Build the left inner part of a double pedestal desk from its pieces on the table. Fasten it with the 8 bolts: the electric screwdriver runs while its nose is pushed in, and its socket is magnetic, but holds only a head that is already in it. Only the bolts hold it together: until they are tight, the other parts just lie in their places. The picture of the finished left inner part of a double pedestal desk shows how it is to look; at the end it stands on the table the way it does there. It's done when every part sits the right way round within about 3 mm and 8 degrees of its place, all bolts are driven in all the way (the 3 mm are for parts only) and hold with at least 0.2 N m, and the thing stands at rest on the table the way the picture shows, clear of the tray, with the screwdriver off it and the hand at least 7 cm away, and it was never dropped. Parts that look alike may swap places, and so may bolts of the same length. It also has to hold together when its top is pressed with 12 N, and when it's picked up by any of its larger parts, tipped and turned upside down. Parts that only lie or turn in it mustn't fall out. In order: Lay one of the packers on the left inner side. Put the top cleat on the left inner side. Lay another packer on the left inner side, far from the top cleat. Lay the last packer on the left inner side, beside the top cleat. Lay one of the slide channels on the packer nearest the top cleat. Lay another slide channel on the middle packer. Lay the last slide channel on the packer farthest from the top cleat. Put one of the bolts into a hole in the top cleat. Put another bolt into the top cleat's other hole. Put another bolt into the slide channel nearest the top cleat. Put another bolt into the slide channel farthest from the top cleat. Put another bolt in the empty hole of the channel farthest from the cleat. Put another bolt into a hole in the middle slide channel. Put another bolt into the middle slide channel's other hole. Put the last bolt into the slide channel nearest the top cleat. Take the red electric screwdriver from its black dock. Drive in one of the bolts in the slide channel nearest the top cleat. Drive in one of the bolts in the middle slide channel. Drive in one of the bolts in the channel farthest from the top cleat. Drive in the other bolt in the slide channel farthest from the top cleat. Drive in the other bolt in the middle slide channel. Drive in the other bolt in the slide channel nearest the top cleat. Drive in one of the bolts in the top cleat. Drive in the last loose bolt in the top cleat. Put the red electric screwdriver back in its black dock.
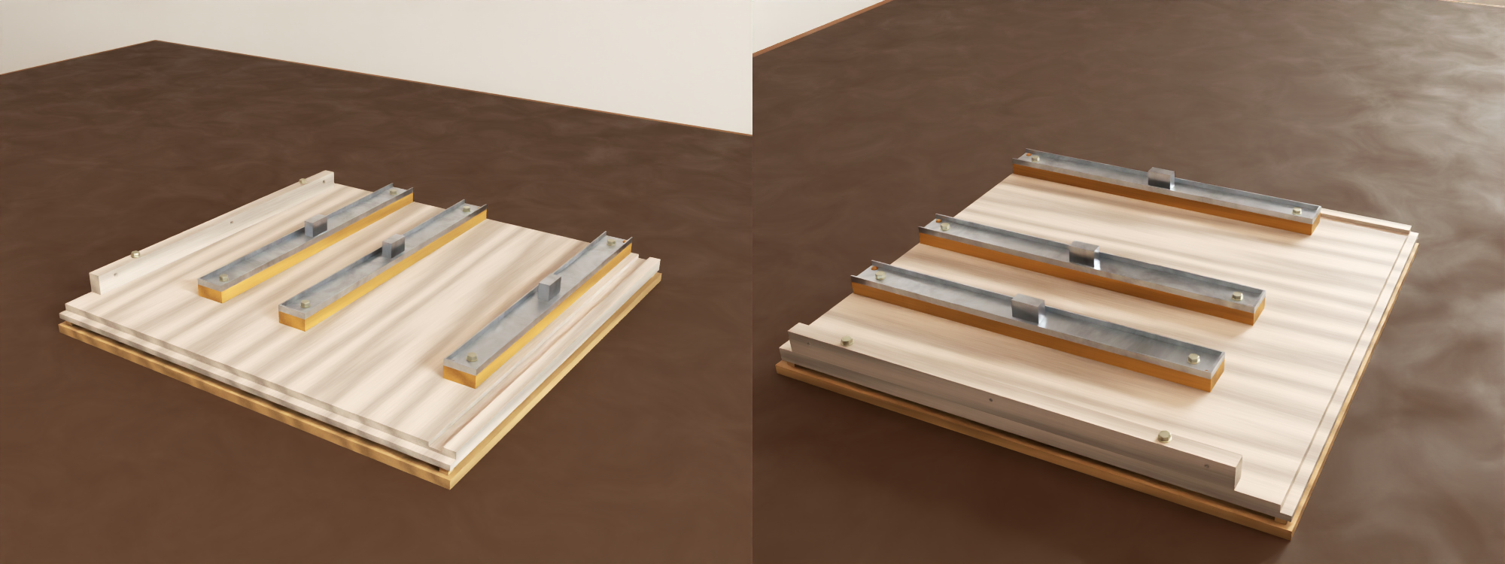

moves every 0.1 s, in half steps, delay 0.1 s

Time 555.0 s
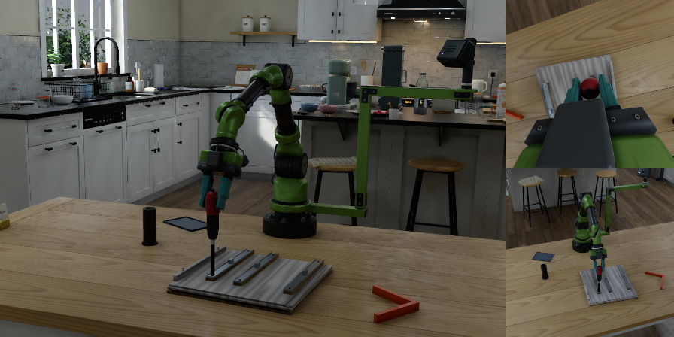C511 R475594630483590460408500540034e515521722

hold
hold
hold
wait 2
R500494500
R498490501
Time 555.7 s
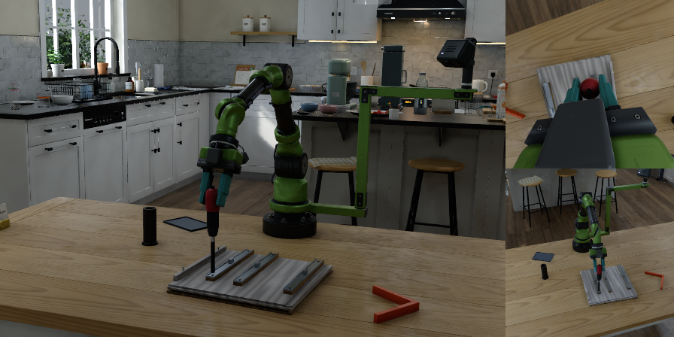C511 R475592630483590460408501540034e515521722

R494482501500502500500
R486474502
R472470506500506500500
R459468512500508500500
R452472516500510500500
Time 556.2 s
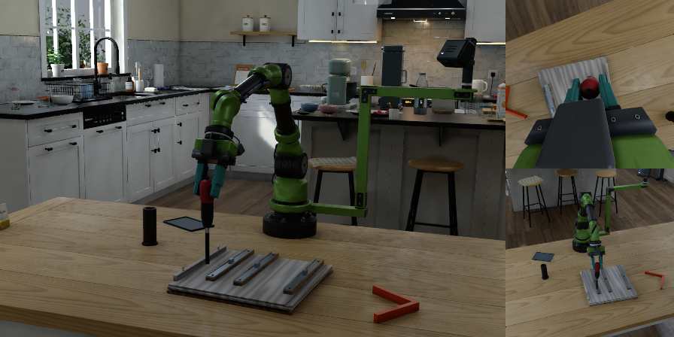C511 R470587631482590461410501543034e514521723

R444480517500512500500
R447488514500510500500
R458494509500508500500
R473498504500506500500
R485500500
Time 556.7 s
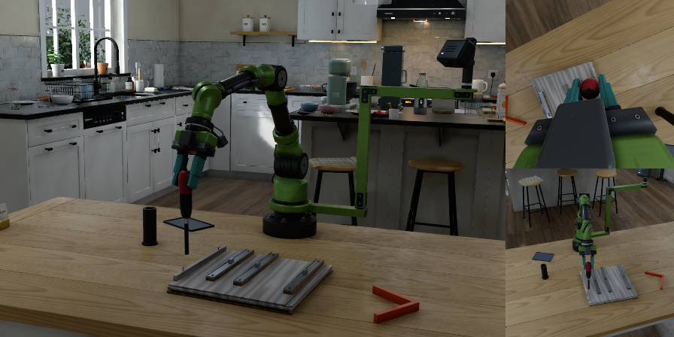C511 R457583634479590463414501551034e511522722

R494500501
hold
hold
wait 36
R500506500
R500520500
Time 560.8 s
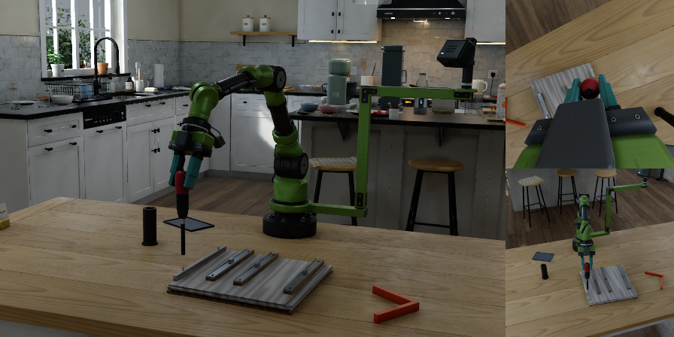C511 R456583635479590463414501551034e510523721

R500528500
R498526501
R498520501
R500514500
R502510499
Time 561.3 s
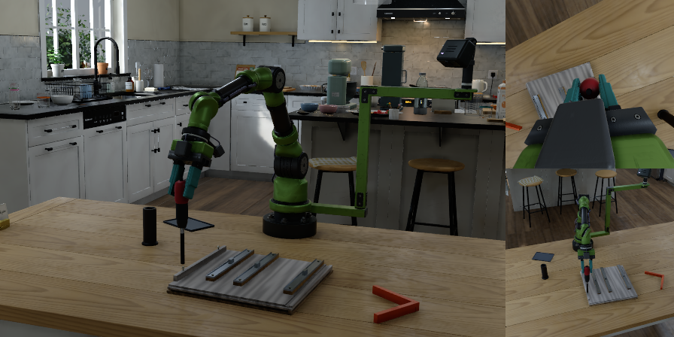C511 R456590635479590463414501551034e509523720

R502506499
R500504500
R501506502
R500508500
R500508500
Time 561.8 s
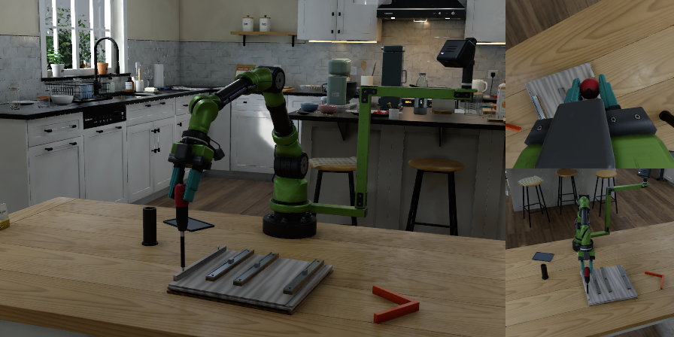C511 R456591634479590462414501551034e509523720

hold
R499508503
R499510503
hold
R498510501
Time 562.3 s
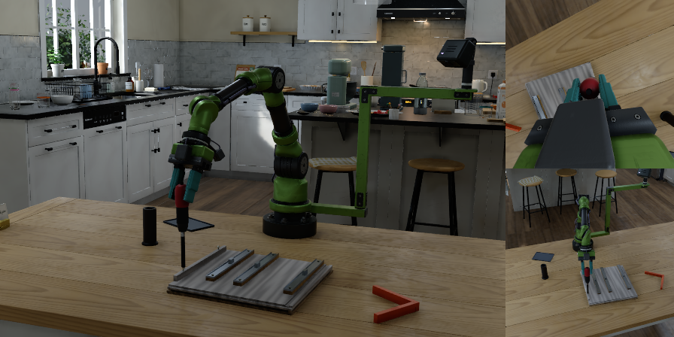C511 R456591634479590462414501551034e509523721

hold
hold
R498510501
hold
hold
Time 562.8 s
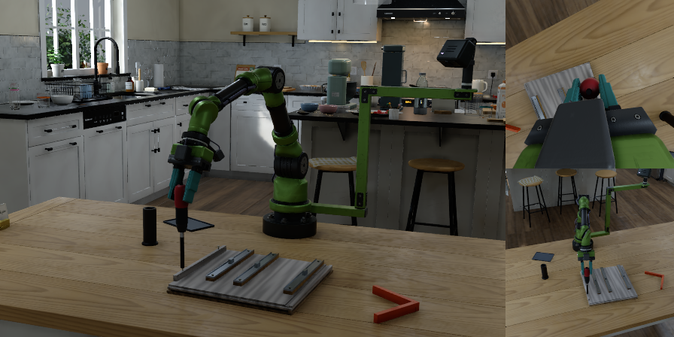C511 R456592634479590462414501551034e509523720

hold
hold
hold
hold
R498508501
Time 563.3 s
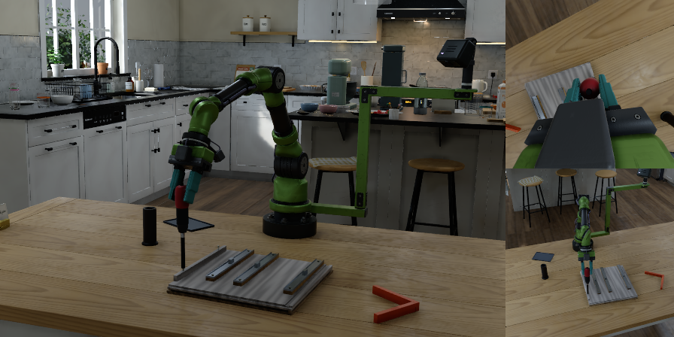C511 R456592634479590462414501551034e509523720

R500510500
hold
R500510500
R500512500
hold
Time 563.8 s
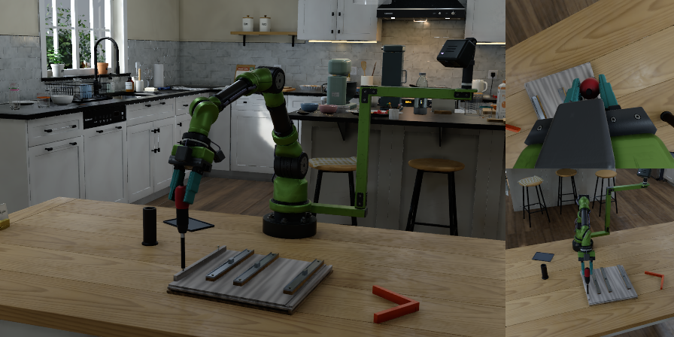C511 R456592634479590462414501551034e509524720

hold
hold
R500510500
hold
hold
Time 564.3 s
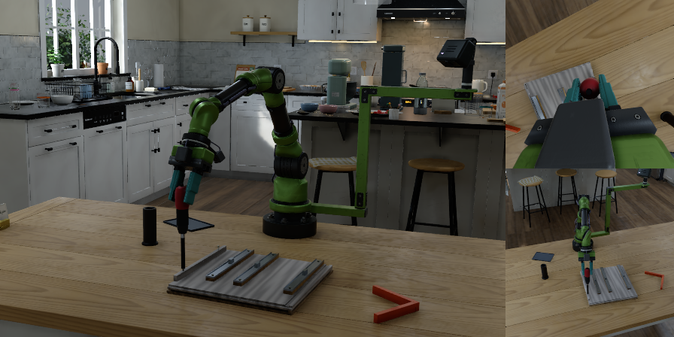C511 R456592634479590463414501551034e509524720

R500510500
hold
R500510500
hold
R500510500
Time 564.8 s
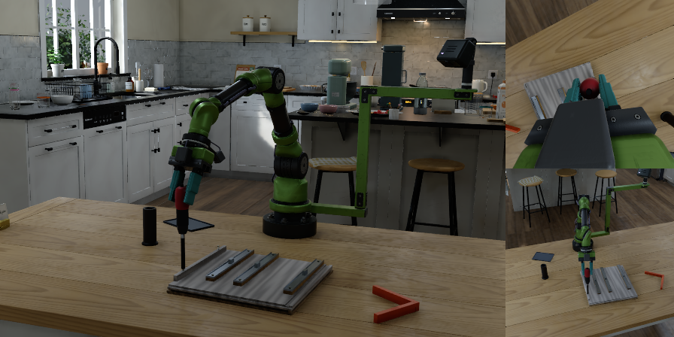C511 R456593634479590463414501551034e509524720

hold
R500510500
hold
R500510500
hold
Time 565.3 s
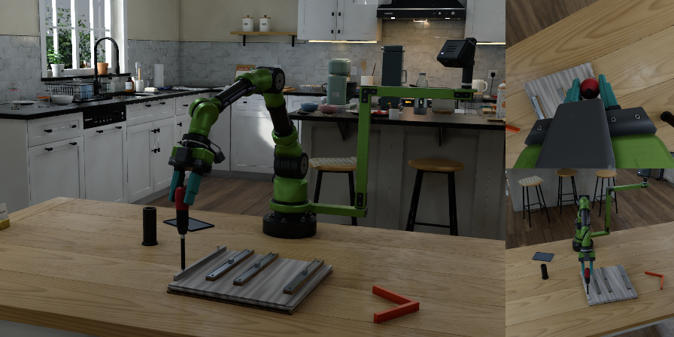C511 R456593634479590463414501551034e509524720

hold
R500512500
hold
R500512500
R500512500
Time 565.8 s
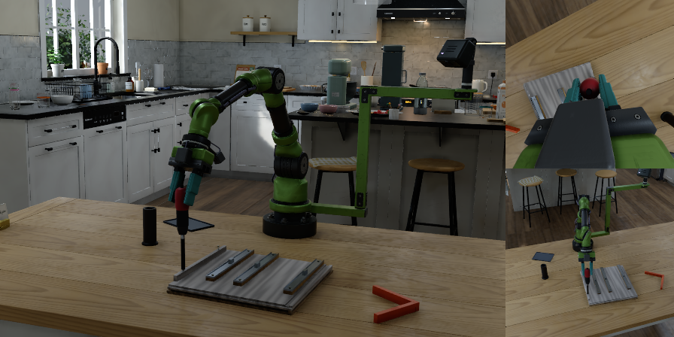C511 R456593634479590463414501551034e509524720

R500514500
hold
hold
R500514500
hold
